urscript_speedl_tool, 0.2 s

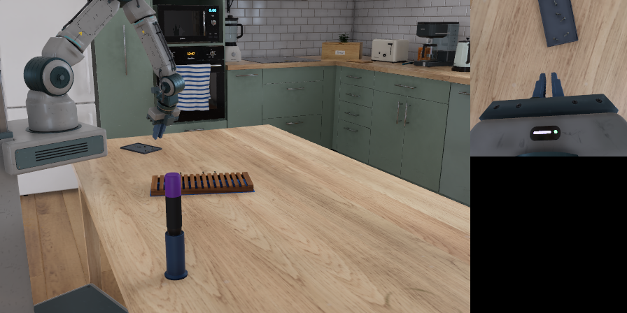R -289 418 1815, -31 88 35, 71 -2 70, 11. Base. Camera 513, 0 27 96, 100 0 0

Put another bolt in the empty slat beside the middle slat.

speedl(in_tool([0.157, 0.031, 0.142, 0.30, 0.64, -0.38]), a=5)
rq_move(230)
set_base([0.000, 0.000, 0.00])
